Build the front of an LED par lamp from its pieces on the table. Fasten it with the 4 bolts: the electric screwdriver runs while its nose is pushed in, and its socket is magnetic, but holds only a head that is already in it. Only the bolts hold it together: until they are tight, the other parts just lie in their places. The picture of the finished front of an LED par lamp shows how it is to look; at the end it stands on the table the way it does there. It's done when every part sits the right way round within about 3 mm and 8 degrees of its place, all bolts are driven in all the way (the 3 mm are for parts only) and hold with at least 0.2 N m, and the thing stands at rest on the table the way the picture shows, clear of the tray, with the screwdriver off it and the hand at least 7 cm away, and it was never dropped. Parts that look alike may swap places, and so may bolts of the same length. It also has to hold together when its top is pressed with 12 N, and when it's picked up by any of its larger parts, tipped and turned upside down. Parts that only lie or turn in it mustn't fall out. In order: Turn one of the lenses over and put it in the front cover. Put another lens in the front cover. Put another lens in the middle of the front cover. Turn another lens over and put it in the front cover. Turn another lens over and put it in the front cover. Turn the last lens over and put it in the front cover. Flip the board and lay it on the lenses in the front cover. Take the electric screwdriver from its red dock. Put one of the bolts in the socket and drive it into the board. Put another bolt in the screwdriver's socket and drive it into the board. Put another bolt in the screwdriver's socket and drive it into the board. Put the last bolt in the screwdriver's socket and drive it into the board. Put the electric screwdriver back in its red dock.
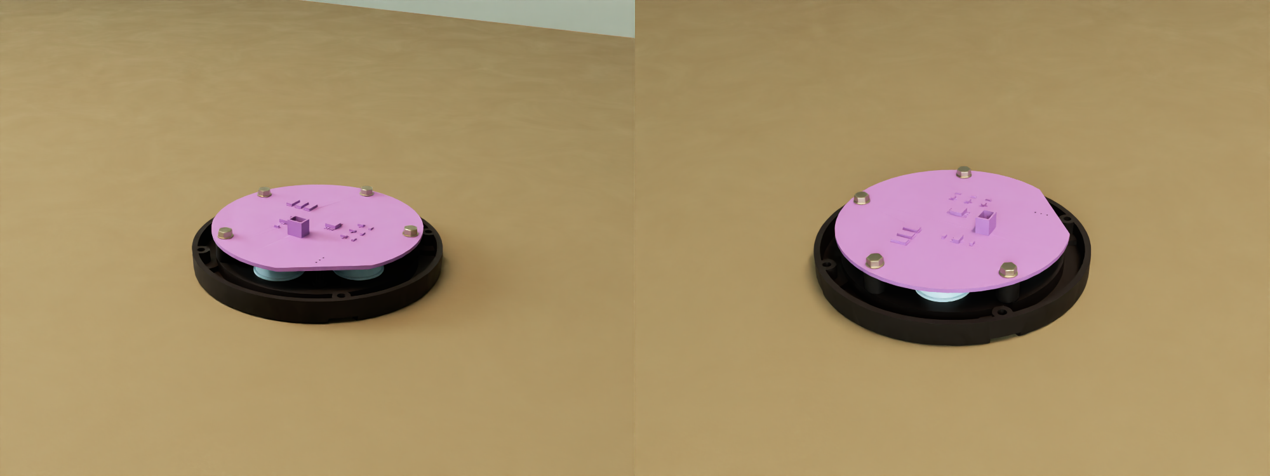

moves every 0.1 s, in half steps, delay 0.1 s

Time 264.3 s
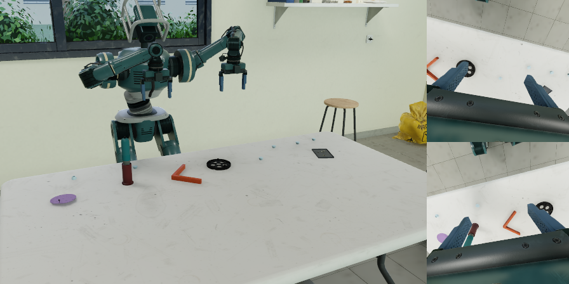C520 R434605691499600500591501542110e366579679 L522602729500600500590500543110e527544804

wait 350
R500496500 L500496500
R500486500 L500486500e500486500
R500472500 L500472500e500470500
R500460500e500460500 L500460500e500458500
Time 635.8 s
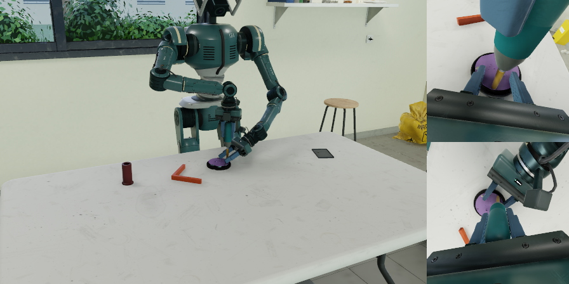C520 R515644676499600500597500475033e441579672 L510671675421548462457500590048e581615758

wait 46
R500510500
R500506500
R500502500
R500498500
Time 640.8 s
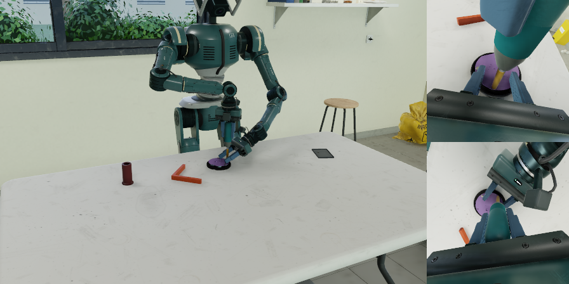C520 R515644676499600500597500475033e441579672 L510671675421548462457500590048e581615758

R500488500
R499480502 L503512503
R500470500 L503506503
R501472498 L503498503
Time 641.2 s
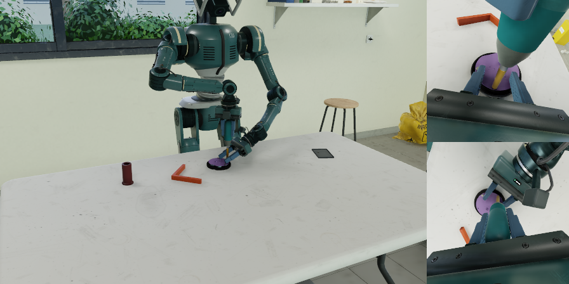C520 R515643676500600500597500474033e441578671 L510671674421547462457500590048e581615758

R500478500 L509484505
R500484500 L516468507
L529466514503500499500
L542470518509498499500
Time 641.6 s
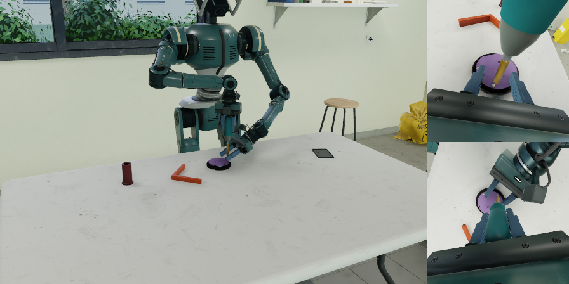C520 R515637676500600500597500474033e441575671 L512668676421549462457500590048e586613759

L560480524518492497500
L574490531527488496461
L587498535537486495500
L593506537546484494500
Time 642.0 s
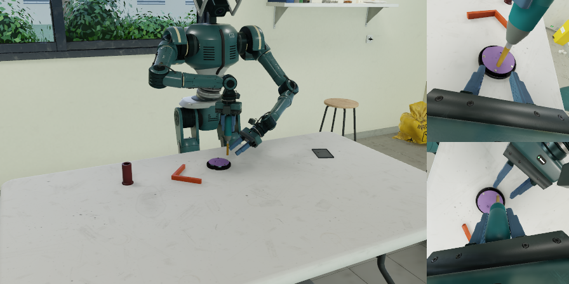C520 R515637676500600500597500474033e441575670 L525663681425555464452490587046e598606763

L598508534549480491500
L601506533547478490500
L600506535547476490500
L601504537546476488500
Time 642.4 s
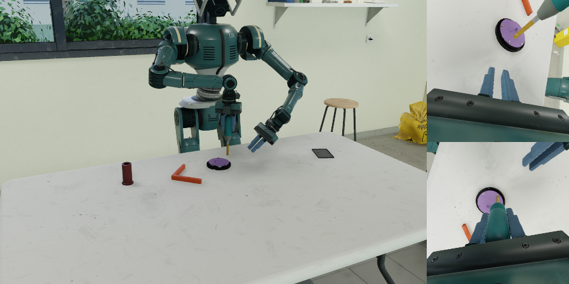C520 R515637676500600500597500474033e441575670 L546664688433570476439465571010e608597765

L601506537545474485500
L598506536545472485500
L594508535543472485500
L594506533542472482500
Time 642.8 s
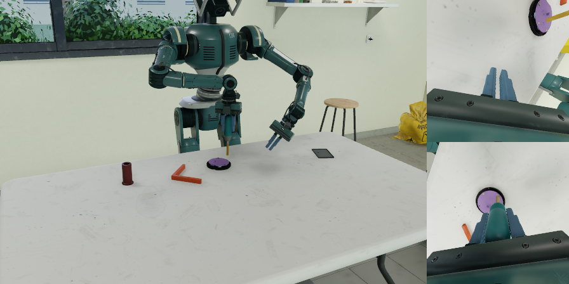C520 R515637676500600500597500474033e441575670 L567665696444582490423453542009e615589768

L598506534540472480500
L598506534538470479500
L600508537537468478500e509474492
L601506537535468476500
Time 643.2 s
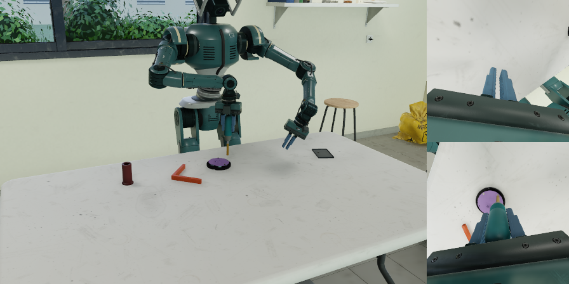C520 R515637676500600500597500474033e441575670 L588666704457590505410457510009e617583767

L605504539536468474500
L605504539534468473500
L604504536530468472500
L597502532528470471500
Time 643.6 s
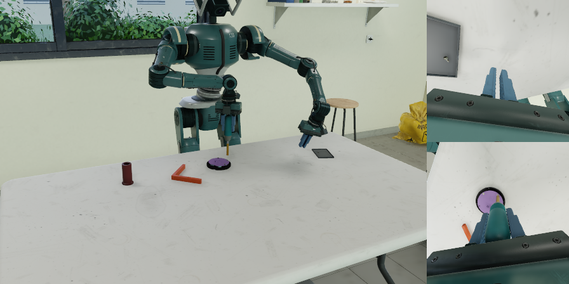C520 R515637676500600500597500474033e441575671 L611667712471593520406476477009e618579765

L576508525525476476500
L555516518518482483500
L532518512509490490500
L513514506504496495500
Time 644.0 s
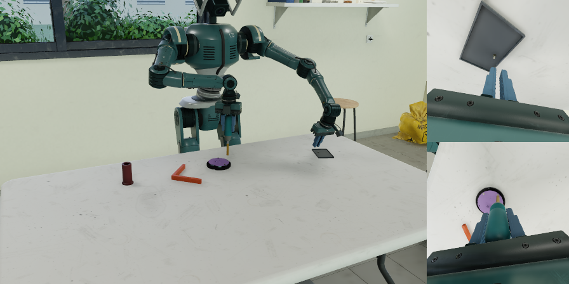C520 R515637676500600500597500474033e441575671 L626668717481593532409496458009e616580760

L504508501
hold
hold
hold
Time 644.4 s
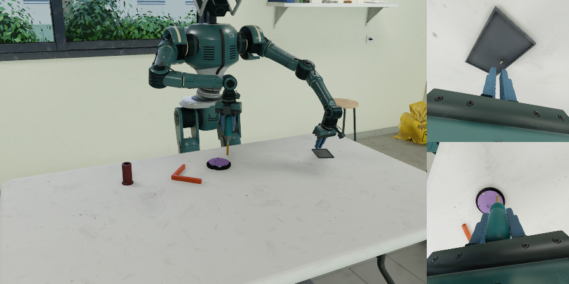C520 R515637676500600500597500474033e441575671 L630670718483593534411500455009e614581759

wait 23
L499500502500498500509
L499500502499492497500
L500502500498484493500
L501504498498472487500
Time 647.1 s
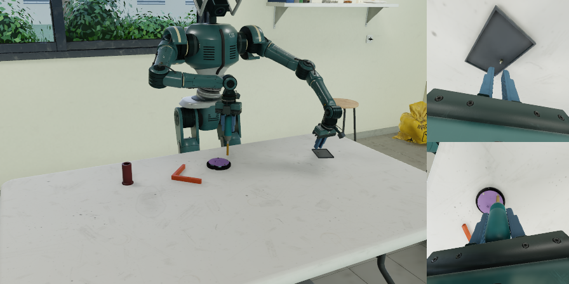C520 R515637676500600500597500474033e441575671 L629670718483593533412501453018e615581759

L501504496497460482500
L501502496496450480500
L501502498496446480500
L501502498495444482500
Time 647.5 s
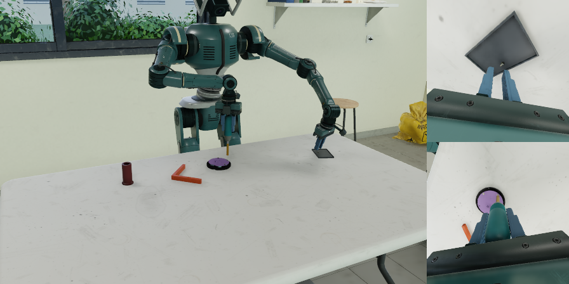C520 R515637676500600500597500474033e441575671 L629671717486595527429509430018e617580763

L503504499494444481500
L503504497493442483500
L501502496492442485500
L501502496492442485500
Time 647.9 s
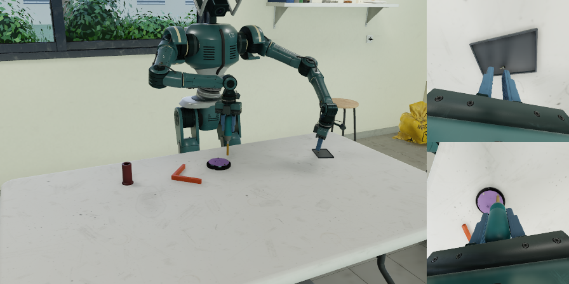C520 R515637676500600500597500474033e441575671 L630672717490598518465513407018e620578768

L501502496492442487500
L503502499489442488500
L504502499489444488500
L503502499490448491500
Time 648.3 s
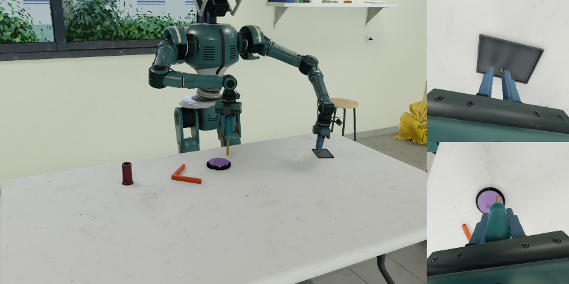C520 R515637676500600500597500474033e441575671 L630672716495600508509508401018e622577774

L501502498492456493500e505492510
L501502498495468496500
L500500500496480499500
hold
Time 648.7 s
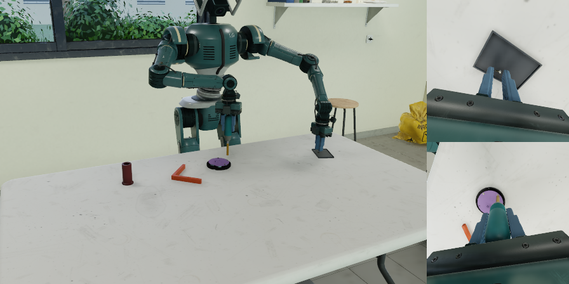C520 R515637676500600500597500474033e441575671 L630673715499600501541501409018e623576776

hold
L500500500
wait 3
L500504500
L500510500
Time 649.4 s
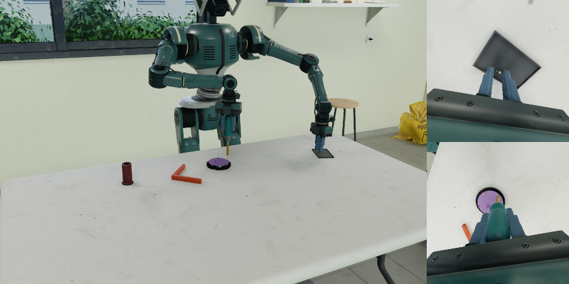C520 R515637676500600500597500474033e441575671 L630673715499600500544500410018e623576777

L500514500
L502516501
L500512500
L501508498500500500492
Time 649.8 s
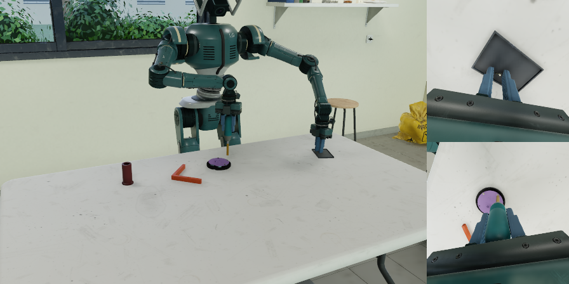C520 R515637676500600500597500474033e441575671 L630676715499600500544501410018e622577776

hold
hold
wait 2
L501502503
L505502504
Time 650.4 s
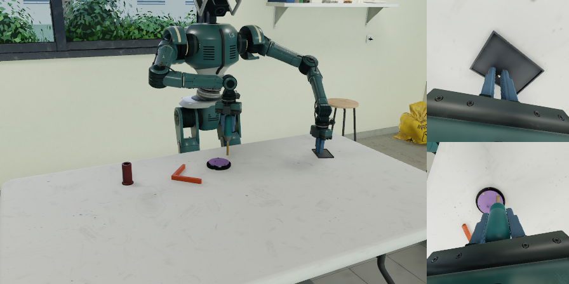C520 R515637676500600500597500474033e441575671 L630676715499600500544500410012e622578775

L511502506
L516502507
L518500508
L518500508
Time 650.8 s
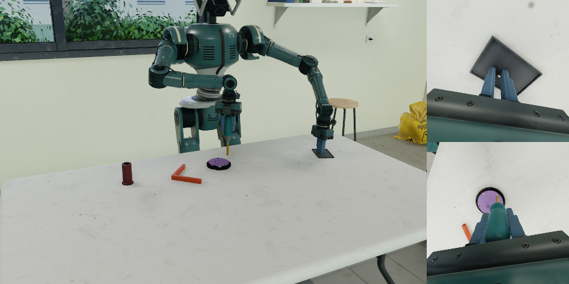C520 R515637676500600500597500474033e441575671 L633676716499600500544500410012e622578776

L513500506
L510500503500500500506
hold
hold
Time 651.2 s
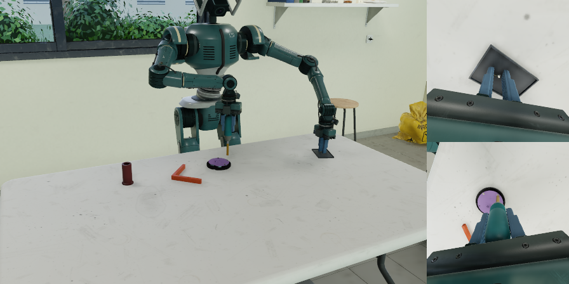C520 R515637676500600500597500474033e441575671 L636676717499600500544501410018e622578777

hold
hold
L498498499
L500494500
L502486501
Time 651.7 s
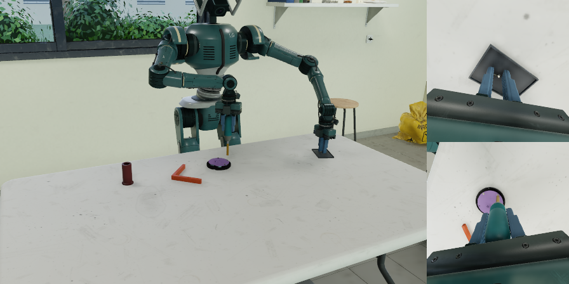C520 R515637676500600500597500474033e441575671 L635676717499600500544501410018e622578777

L500484500
L500486500
L500488500
hold
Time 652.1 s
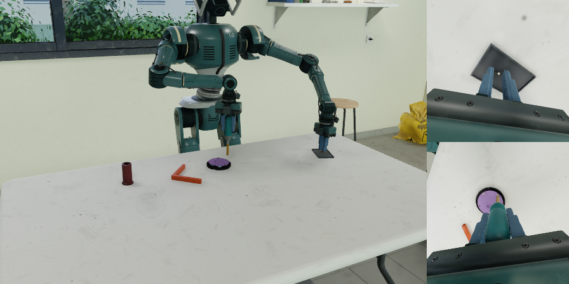C520 R515637676500600500597500474033e441575671 L635673717499600500544501410018e623576778

hold
hold
hold
L500500500e487544525
L500500500500500500491
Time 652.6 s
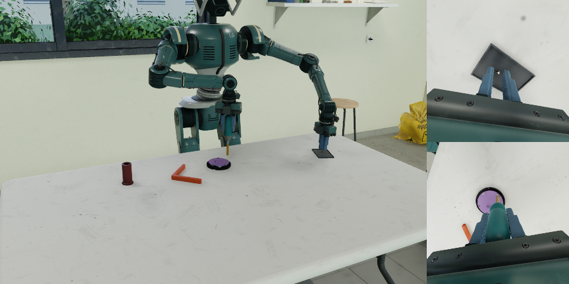C520 R515637676500600500597500474033e441575671 L635673717499600500544501410018e623576778

L503502505501504498500
L502498501499512497500
R500498500 L497500501500526500500
L497498501500538500500
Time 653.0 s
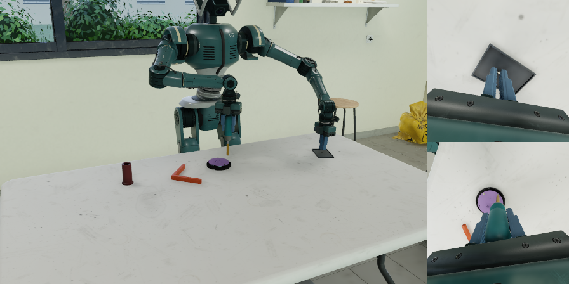C520 R515637676500600500597500474033e441575671 L635673717500600500538500408008e622581781

L497498501500548500500
L499498502500556500500
L499500502500558500500
L499498504500558500500
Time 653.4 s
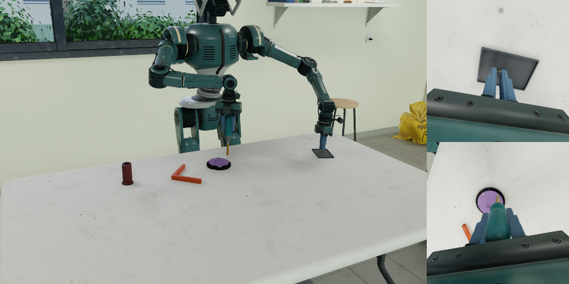C520 R515637676500600500597500474033e441575671 L635672718499600500501500400008e622581782

L497498503500558500500
L497498503500558500500
L497498503500558500500
L499498504500558500500
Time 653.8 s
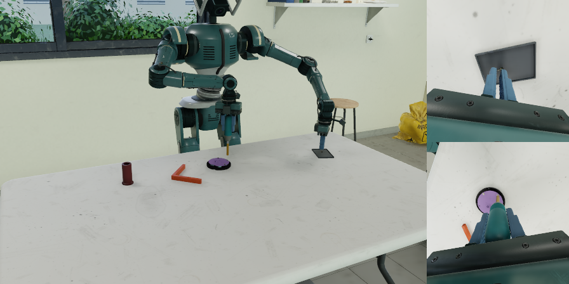C520 R515637676500600500597500474033e441575671 L634672719500600500458500409008e622580782

L499500502500558500500
L497500501500558500500
L496500501500554500500
L497498501500548500500
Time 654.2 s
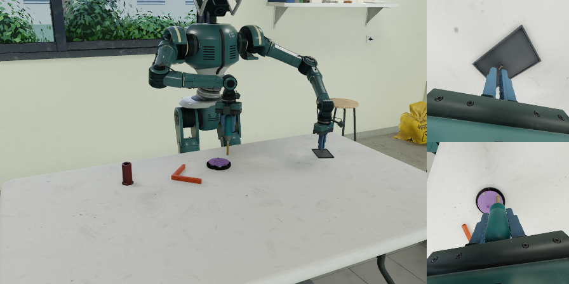C520 R515637676500600500597500474033e441575671 L634672719500600501424500435008e623579783

L497498501500536500500
L497498501500524500500
L500500500500512500500
hold
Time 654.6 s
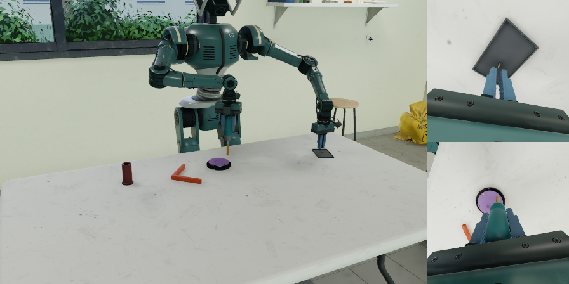C520 R515637676500600500597500474033e441575671 L634671720500600501410500456008e623579783

hold
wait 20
L500502500
L497508501
L497516501
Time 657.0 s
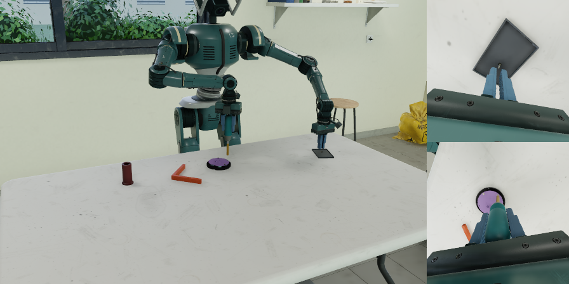C520 R515637676500600500597500474033e441575671 L634672720500600501410500456008e623579783

L497520501
L497520501
L499516502
L500508500500500500492
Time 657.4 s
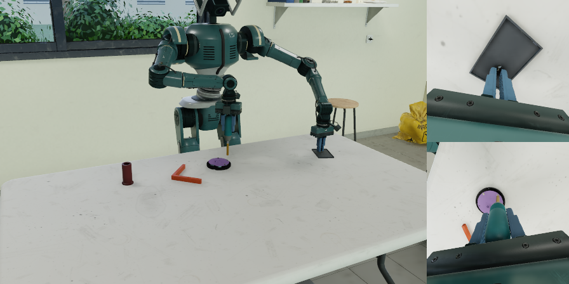C520 R515637676500600500597500474033e441575671 L633676720500600501410500456008e622581782

hold
hold
hold
L502502501
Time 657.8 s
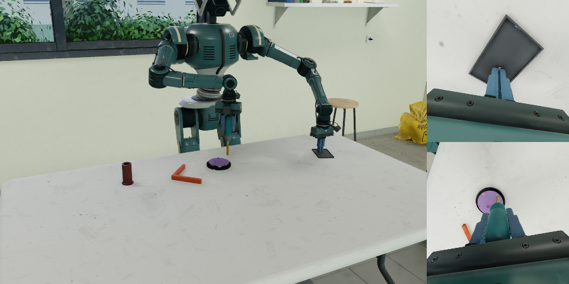C520 R515637676500600500597500474033e441575671 L633676720500600501410500456002e622582781

hold
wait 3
Le496510505
hold
hold
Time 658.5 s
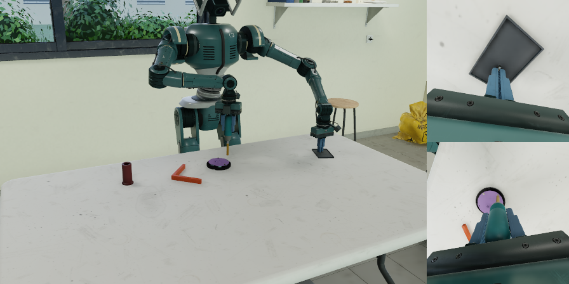C520 R515637676500600500597500474033e441575671 L633676720500600501410500456002e621582782

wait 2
L500496500
L498490499
L494478498499502502500
L487470496496508505500
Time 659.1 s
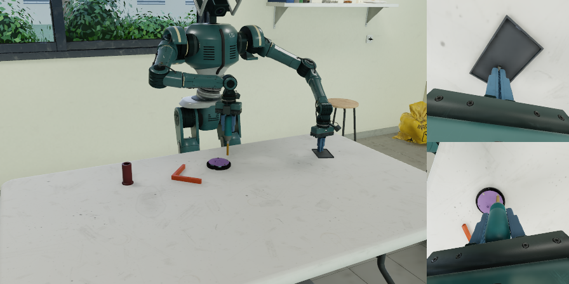C520 R515637676500600500597500474033e441575671 L633676720500600501410500456002e621582782

L468470488494516511500
L446476478492526518500
L425484471487536525500
L410490466484542530500
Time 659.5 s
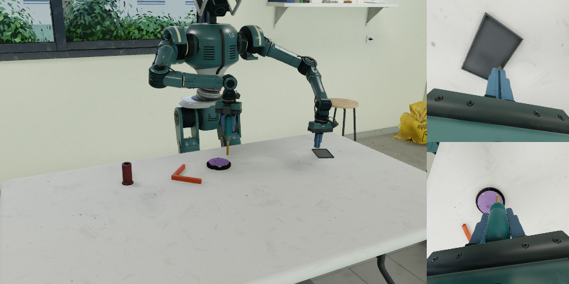C520 R515637676500600500597500474033e441575671 L627670717492600497406492467002e623580784

L404494465480544529500
L404494460477544530500
L406496461476544530500
L406496461472544529500
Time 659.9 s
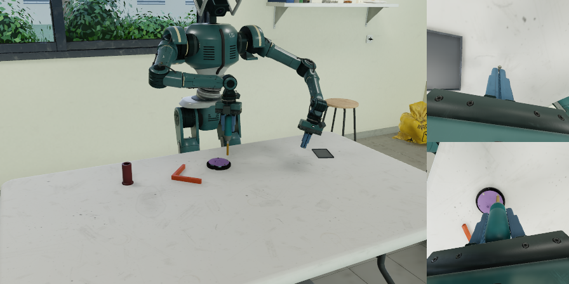C520 R515637676500600500597500474033e441575671 L607668710468594490405468501002e621584782

L407494461468542527500
L407492461466540527500
R504492499 L407492463464538526500
R513486498 L411492464462536526500
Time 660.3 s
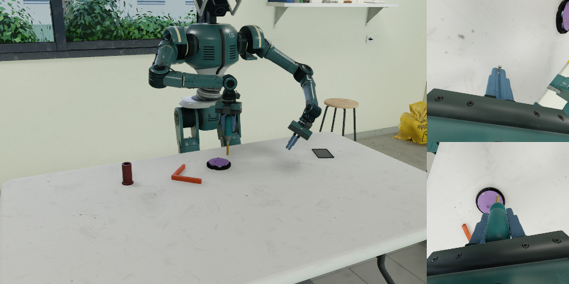C520 R515637676500600500597500474033e441575671 L587667701445582484420454538002e616591778

R527474496 L410492466460534525500
R539462498 L408490466456532524500
R547452498 L408488466455528523500
R549448499 L408486466453526522500
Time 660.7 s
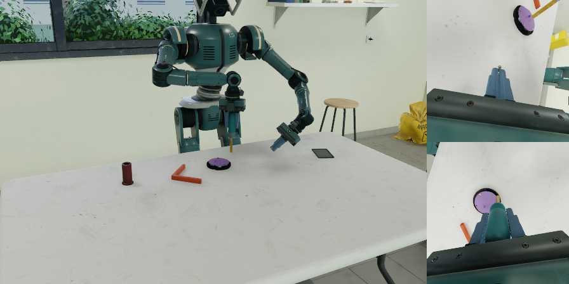C520 R520632676500600500597500474033e446573670 L567665693426564478443458570002e609600773

R546458502 L406488465453524522500
R536476505 L407490468451522522500
R523494507 L417492471453518521500
R513506511 L429492473458514518500
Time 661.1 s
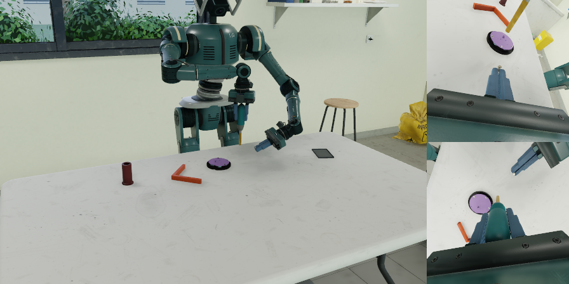C520 R529624676500600500597500474033e455570669 L547663686413541474463478590002e597609768

R506510508 L445494480470510513500
R503506505 L463494486480508508500
L482496492490504505500
R501500503
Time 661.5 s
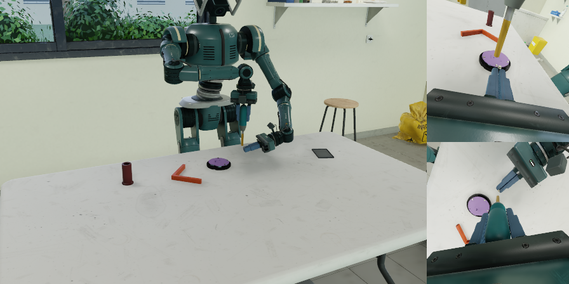C520 R531625678500600500597500474033e457571670 L534662681407526474472497596002e587614762

hold
hold
hold
hold
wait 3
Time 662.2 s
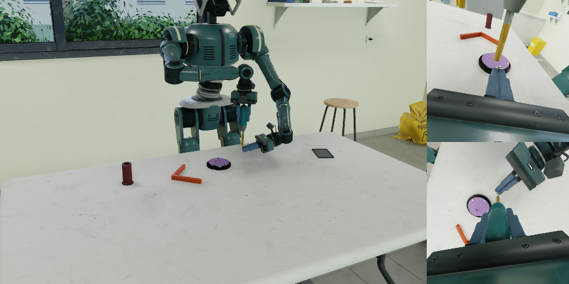C520 R532625678500600500597500474033e457571670 L534661681406524474473498596002e586614762

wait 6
R499498502
R501498504
R502500507
R505504510
R505504510
